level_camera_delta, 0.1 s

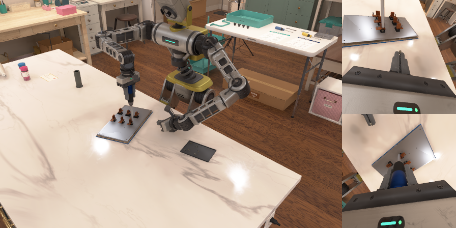R -209 735 1300, 1 100 -1, -69 0 -72, 31. L -60 863 1249, -61 45 66, 73 0 68, 2. Base. Camera 1683, 0 54 84, 100 0 0

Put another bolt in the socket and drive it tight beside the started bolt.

R515474494500478500469 L500500500500500500499 B500500500
